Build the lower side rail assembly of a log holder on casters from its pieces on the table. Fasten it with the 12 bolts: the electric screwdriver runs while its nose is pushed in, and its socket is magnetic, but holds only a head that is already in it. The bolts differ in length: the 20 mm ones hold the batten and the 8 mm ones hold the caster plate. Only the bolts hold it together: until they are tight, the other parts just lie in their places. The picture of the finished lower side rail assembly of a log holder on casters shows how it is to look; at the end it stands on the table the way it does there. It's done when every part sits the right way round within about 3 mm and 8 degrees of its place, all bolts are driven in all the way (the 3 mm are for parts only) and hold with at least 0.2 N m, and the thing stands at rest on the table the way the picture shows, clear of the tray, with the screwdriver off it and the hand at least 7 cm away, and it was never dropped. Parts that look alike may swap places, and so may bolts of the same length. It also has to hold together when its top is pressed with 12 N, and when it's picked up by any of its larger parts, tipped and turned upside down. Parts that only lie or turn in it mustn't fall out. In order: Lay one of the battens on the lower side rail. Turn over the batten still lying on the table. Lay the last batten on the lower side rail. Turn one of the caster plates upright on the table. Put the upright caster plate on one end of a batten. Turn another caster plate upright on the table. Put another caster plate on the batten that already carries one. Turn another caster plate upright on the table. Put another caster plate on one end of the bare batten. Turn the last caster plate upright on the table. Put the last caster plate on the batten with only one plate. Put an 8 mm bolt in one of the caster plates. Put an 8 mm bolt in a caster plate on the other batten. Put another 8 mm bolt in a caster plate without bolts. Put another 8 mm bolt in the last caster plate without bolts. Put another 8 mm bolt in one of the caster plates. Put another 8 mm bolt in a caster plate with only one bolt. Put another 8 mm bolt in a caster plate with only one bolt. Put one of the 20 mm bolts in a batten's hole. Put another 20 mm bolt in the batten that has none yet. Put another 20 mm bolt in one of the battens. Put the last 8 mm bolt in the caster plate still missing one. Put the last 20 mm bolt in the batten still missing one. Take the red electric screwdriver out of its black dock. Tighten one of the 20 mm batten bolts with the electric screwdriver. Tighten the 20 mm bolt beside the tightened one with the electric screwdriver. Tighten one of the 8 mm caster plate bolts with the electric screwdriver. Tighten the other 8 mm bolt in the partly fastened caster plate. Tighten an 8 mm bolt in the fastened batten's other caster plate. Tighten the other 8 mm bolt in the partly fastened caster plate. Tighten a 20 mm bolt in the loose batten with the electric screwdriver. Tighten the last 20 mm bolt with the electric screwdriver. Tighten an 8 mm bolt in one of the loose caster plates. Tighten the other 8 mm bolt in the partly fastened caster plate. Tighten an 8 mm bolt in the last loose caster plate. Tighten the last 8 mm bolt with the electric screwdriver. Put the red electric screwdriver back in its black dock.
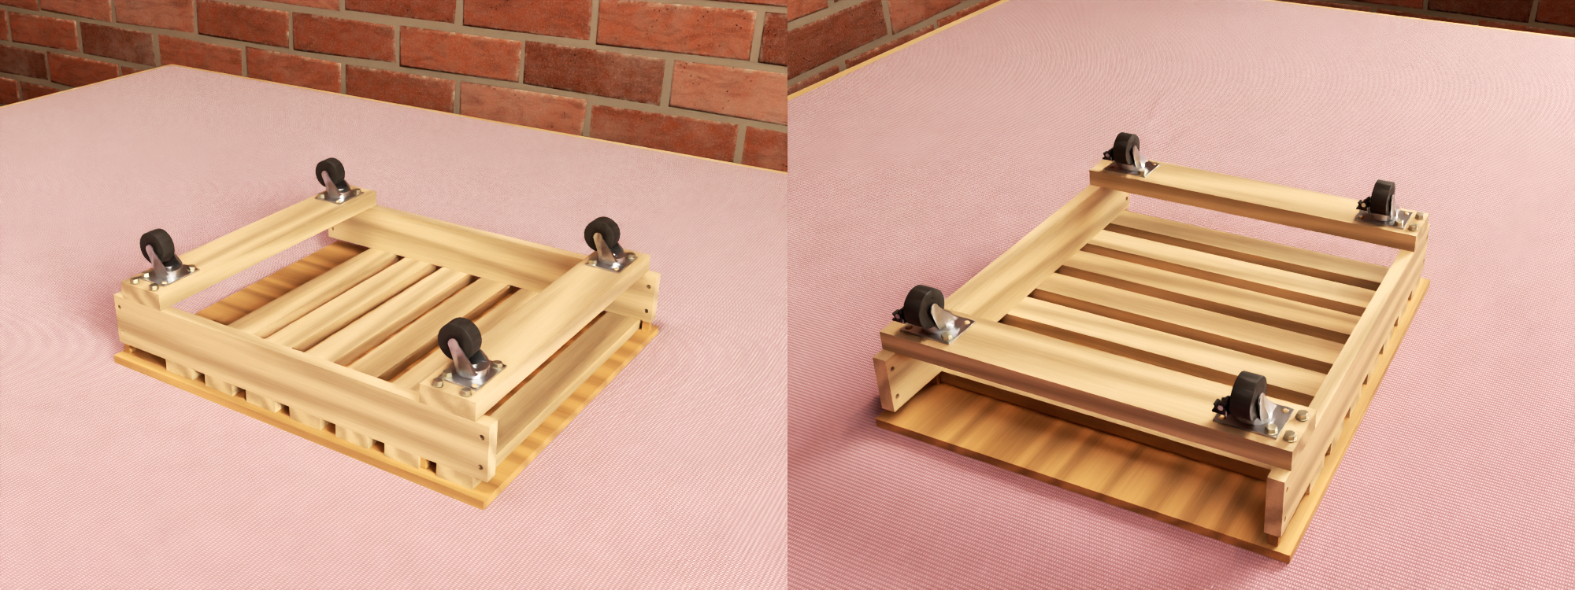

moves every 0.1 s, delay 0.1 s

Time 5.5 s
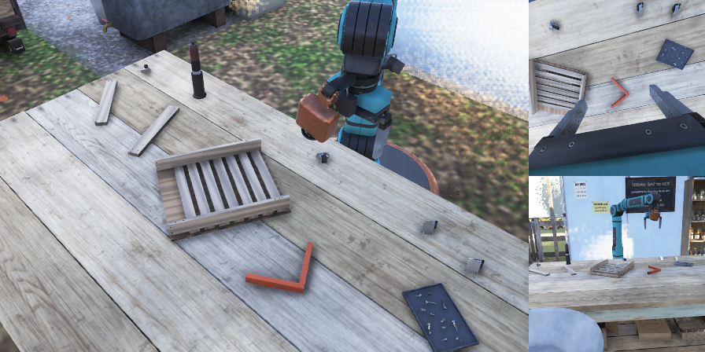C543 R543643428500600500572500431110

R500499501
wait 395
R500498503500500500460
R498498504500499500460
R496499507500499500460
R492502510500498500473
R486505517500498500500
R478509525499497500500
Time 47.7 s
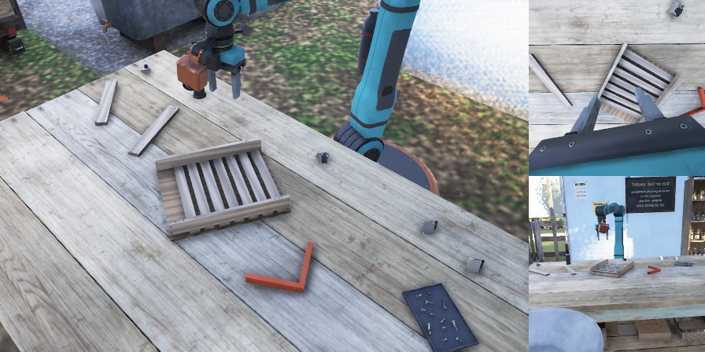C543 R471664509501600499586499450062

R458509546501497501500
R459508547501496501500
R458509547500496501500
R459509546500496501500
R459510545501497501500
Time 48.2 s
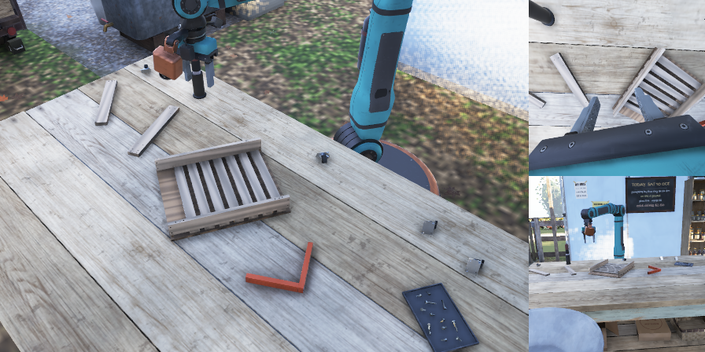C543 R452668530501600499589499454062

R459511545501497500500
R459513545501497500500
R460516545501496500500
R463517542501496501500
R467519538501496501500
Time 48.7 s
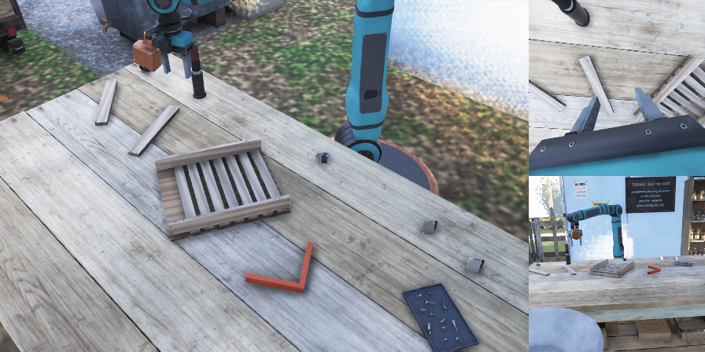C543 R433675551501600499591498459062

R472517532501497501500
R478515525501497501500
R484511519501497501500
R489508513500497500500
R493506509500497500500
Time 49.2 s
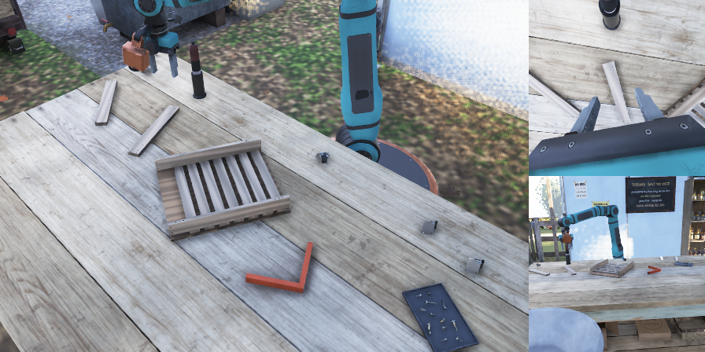C543 R422682563500600499593499464062

R496505505
R499504502
R500502501
hold
hold
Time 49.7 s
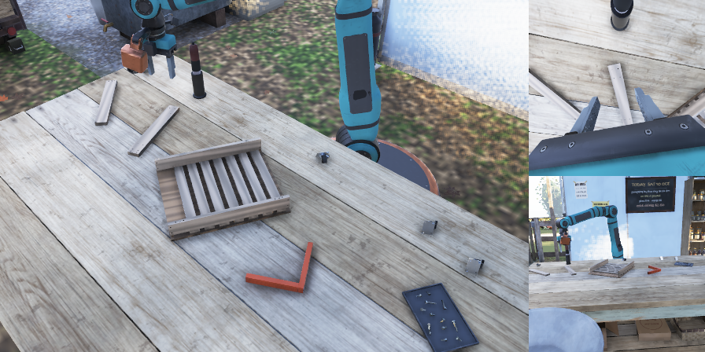C543 R420685565501600499594499466062

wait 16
R501500499
R500506496
R498513492
R495523484
R493530475
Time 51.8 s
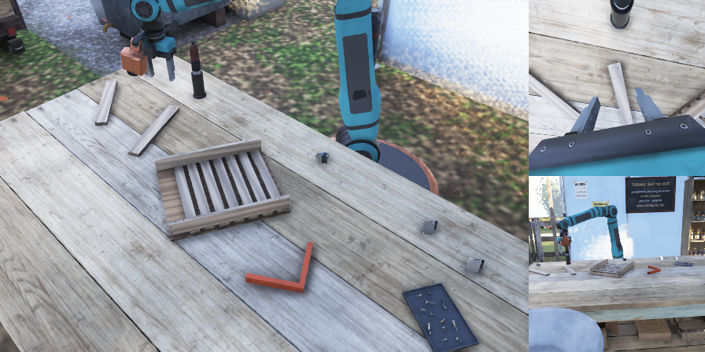C543 R419688563501600499594499466062

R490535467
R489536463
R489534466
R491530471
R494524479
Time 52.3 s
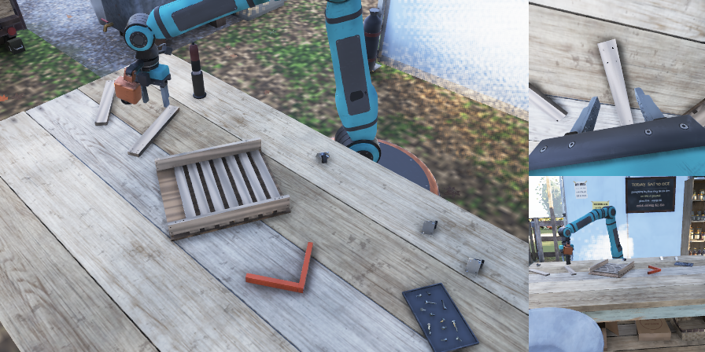C543 R414704549501600500594499466062

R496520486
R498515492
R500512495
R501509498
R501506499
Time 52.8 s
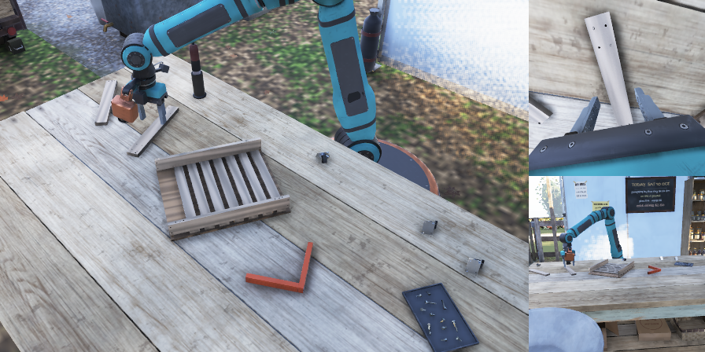C543 R412713543501600500594499466062

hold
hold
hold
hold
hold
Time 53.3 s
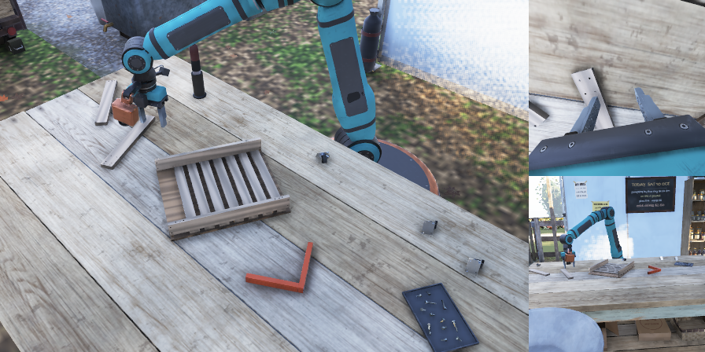C543 R412714543501600499594499466062

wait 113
R500497499
R498495497500499501500
R494493494
R490492491
R482493485500499500500
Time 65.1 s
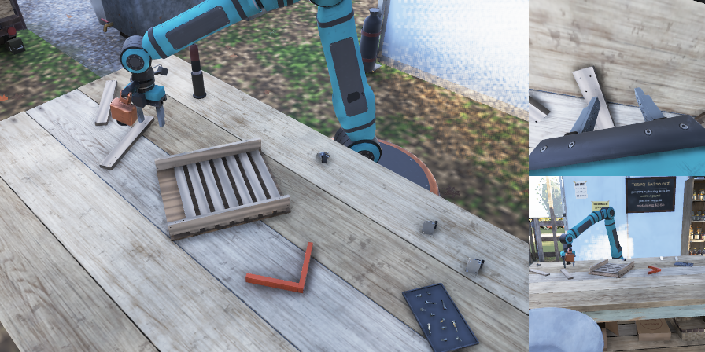C543 R410713541500600499594500467062

R475495479
R472498476
R473499477500499500500
R478499481
R483499485500499500500
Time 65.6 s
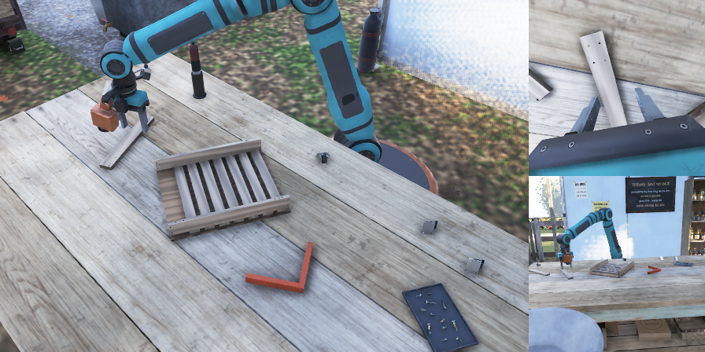C543 R398712532500600500595499468062

R489501490
R494504494
R497505497
R499505499
hold
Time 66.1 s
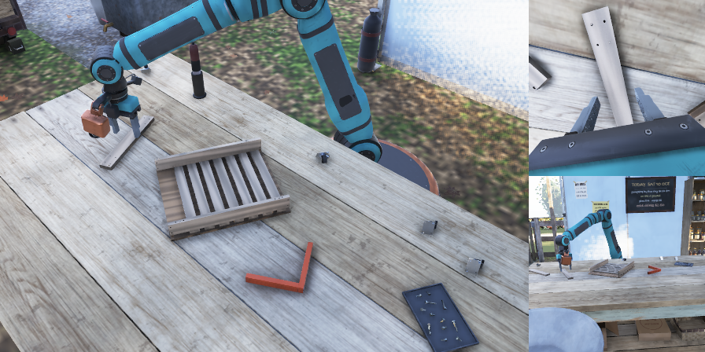C543 R394714529501600500595499469062

R501500500
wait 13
R501500500
R501504500
R501508500
R501509500
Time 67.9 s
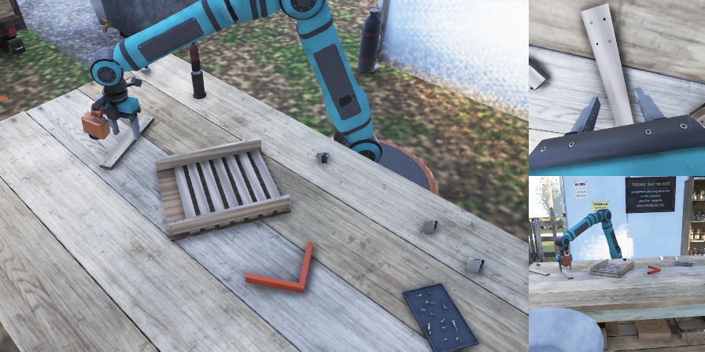C543 R394716529501600500595499469062

R501508500
R502507500
R502505500
R501504500
R501502500
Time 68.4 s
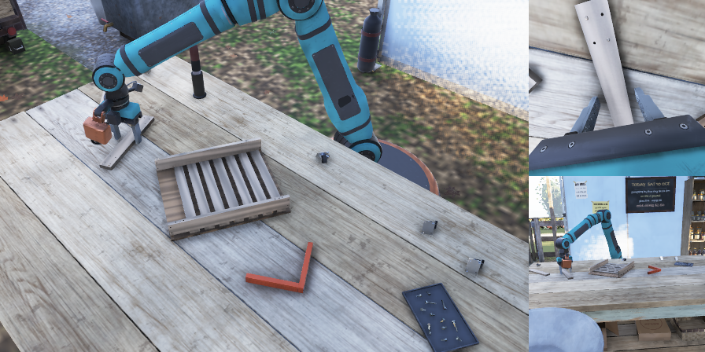C543 R395720529501600500595499469062

R501502500
hold
hold
R501499500500499501460
R501499500500499501460
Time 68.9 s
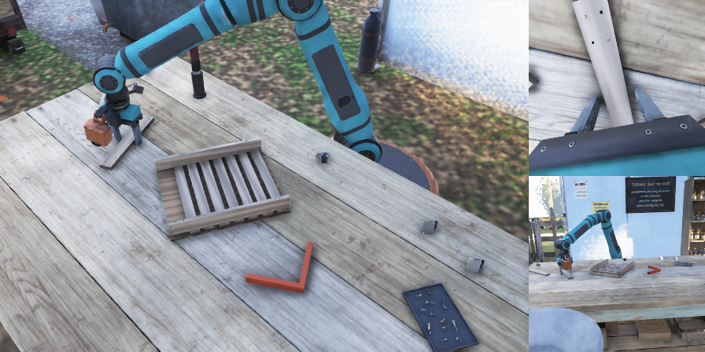C543 R394721529501600500595499469062

R501499500500500500460
R501498501500500500461
hold
hold
hold
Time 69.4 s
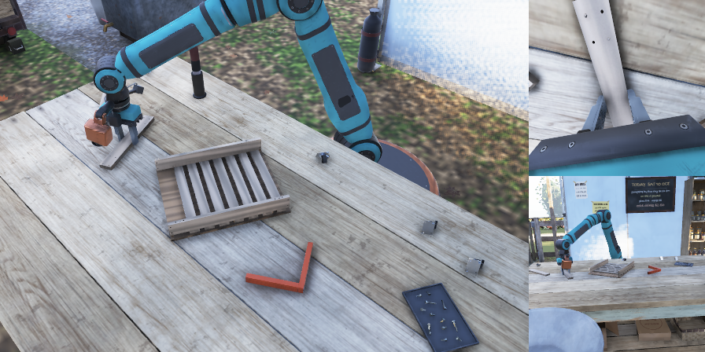C543 R394721529500600500595500469037

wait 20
R501497500
R501495500
R502491499
R504486497500499500500
R510480493500498500500
R519473487500496500500
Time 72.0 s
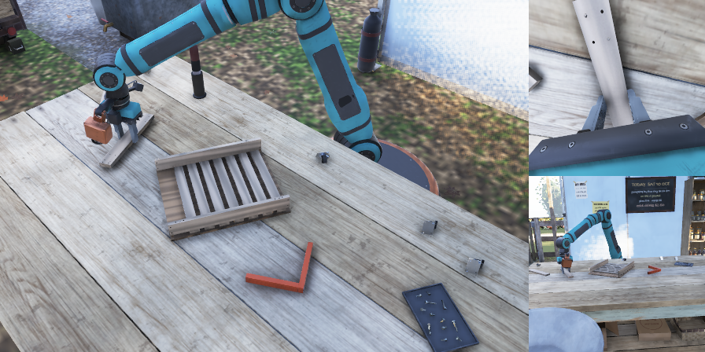C543 R396717528500600500596500470037

R529468480500495500500
R537467473500494500500
R544471468500493500500
R549478465500492500500
R551484464499492500500
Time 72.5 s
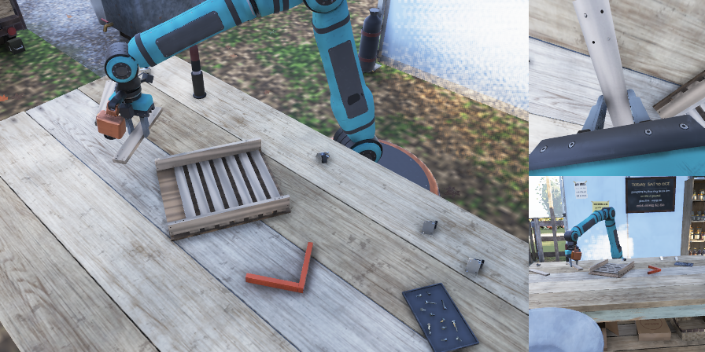C543 R412705516500600500598500480037

R553489463499493499500
R553493462499493499500
R553495462500493499500
R552497462500493500500
R552497462500493500500
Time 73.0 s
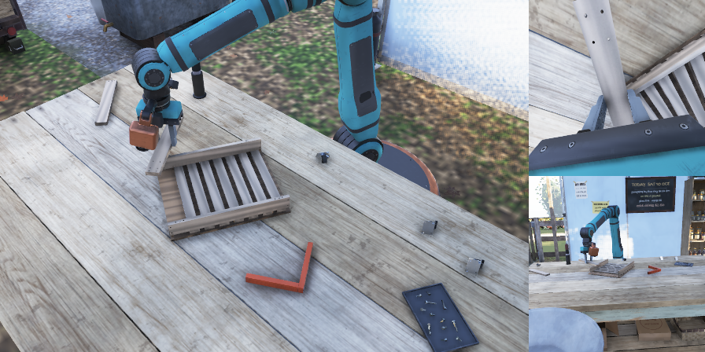C543 R435702498500600500600500492037

R552497462499492500500
R552496462499492499500
R552497463499493499500
R552497462499493499500
R552497462499493500500
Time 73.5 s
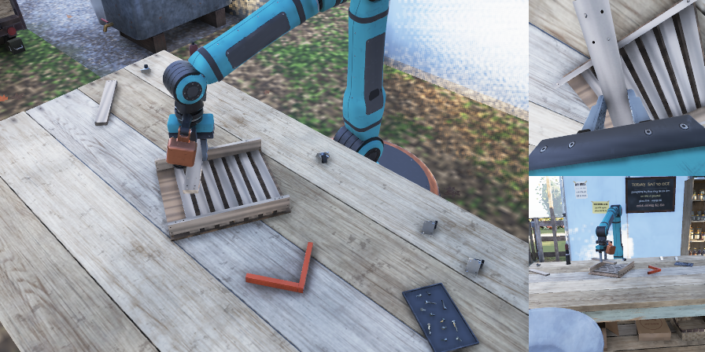C543 R459701481500600500600500503037

R552496462499492500500
R552496463500493500500
R551494463500493499500
R548493465499493499500
R542492470499492499500
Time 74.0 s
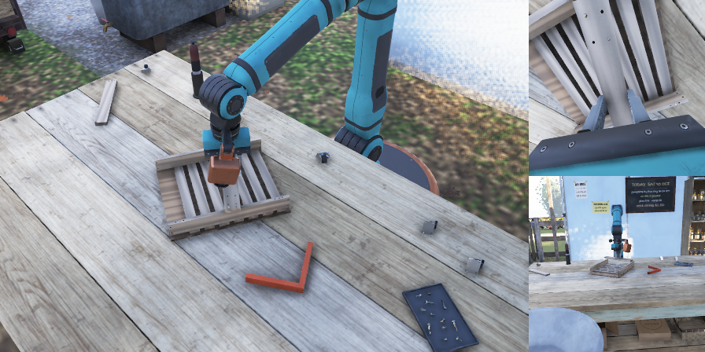C543 R481699463500600500599500515037

R534492476499492499500
R525492482500493499500
R518493487500493499500
R513495491500494500500
R510497494499494500500
